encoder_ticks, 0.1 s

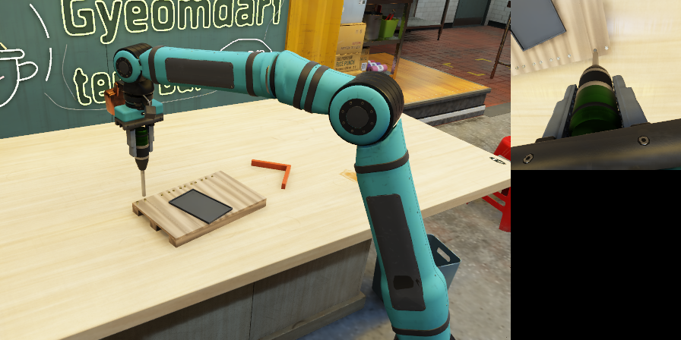R joints -25 18 79 0 83 19, 767 334 185, 1 0 -100, -11 99 0, 38. Base. Camera -257 784 725, 68 -56 -47, -60 -80 7
1759,2254,2942,2044,2994,2265,38,0,0,2048

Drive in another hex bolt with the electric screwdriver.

1758,2250,2949,2044,2991,2266,22,0,0,2048
